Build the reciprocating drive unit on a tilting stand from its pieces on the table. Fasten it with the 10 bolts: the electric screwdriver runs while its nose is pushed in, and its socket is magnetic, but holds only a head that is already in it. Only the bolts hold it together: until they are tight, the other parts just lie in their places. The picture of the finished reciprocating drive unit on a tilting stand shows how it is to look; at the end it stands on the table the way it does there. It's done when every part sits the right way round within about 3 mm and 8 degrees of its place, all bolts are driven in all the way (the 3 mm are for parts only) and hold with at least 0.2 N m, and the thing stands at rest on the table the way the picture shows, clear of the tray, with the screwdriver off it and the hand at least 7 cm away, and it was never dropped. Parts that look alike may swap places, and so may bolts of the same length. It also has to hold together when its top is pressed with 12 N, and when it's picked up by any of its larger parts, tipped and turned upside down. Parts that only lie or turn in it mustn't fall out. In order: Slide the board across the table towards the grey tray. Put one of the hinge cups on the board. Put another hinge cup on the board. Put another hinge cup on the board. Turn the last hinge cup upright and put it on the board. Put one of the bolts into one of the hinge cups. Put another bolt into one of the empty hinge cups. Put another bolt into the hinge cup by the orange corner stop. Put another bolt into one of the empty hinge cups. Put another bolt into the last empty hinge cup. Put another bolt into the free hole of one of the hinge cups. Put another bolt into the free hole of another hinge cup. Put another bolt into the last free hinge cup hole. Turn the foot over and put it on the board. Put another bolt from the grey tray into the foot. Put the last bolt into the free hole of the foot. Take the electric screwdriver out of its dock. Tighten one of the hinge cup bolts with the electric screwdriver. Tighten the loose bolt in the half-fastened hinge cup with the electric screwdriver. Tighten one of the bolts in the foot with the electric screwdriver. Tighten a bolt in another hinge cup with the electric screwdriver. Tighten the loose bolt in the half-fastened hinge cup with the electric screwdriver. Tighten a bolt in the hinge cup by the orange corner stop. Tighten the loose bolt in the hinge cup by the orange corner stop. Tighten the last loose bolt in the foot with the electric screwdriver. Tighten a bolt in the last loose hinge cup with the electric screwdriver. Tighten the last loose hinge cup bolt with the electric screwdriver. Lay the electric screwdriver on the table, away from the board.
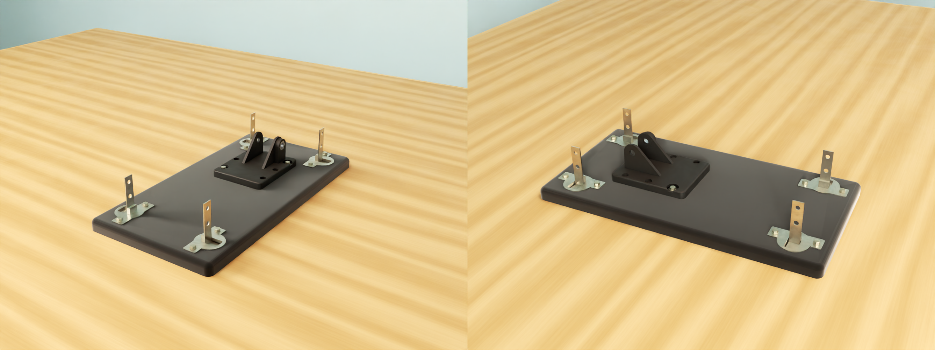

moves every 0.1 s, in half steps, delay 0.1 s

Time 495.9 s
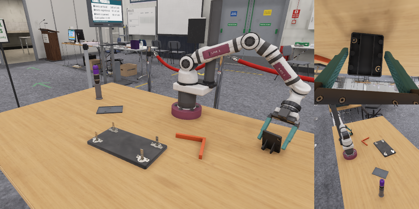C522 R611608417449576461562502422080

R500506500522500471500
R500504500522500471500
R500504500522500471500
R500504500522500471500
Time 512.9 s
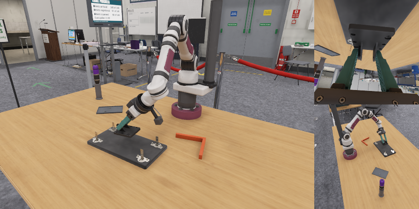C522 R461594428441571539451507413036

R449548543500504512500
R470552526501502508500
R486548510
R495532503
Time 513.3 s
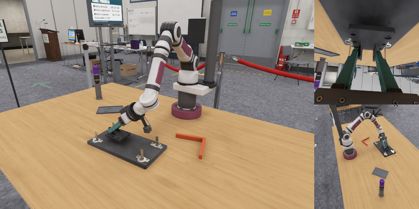C522 R452604436436565541448503415036

hold
R500502500
hold
hold
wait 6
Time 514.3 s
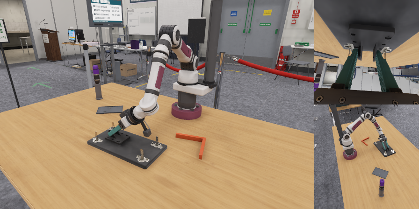C522 R452606436436566540448502414036

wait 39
R500502498
R501506496498500500500
R500506498
R500504500
R500504500
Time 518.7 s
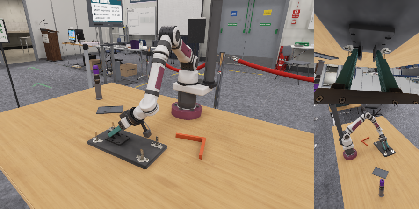C522 R452607436436566540448502414036

R500504500
R500504500
hold
hold
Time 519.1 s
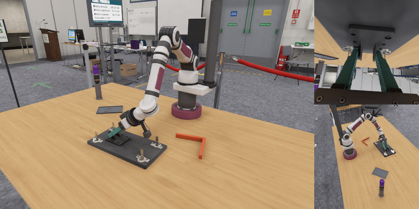C522 R452608436436566540448502414036

hold
hold
hold
hold
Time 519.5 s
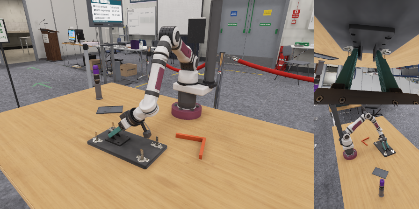C522 R452608436436566540448502414036

hold
hold
hold
hold
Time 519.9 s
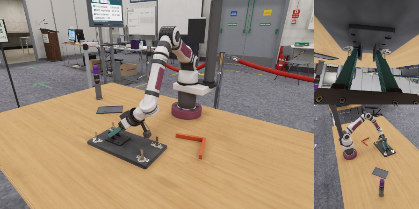C522 R452608436436566540448502414036

hold
hold
hold
hold
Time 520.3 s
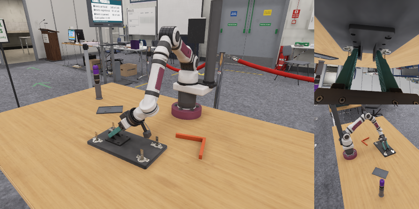C522 R452608436436566540448502414036

hold
hold
hold
hold
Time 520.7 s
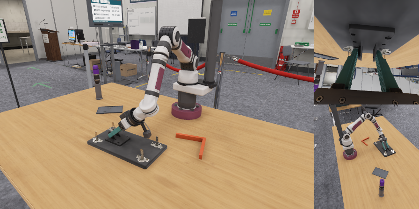C522 R452608436436566540448502414036

hold
hold
hold
hold
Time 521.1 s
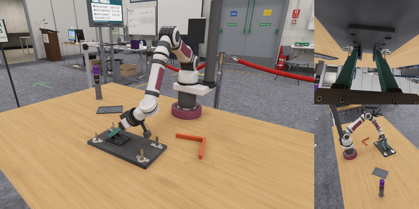C522 R452608436436566540448502414036

hold
hold
hold
hold
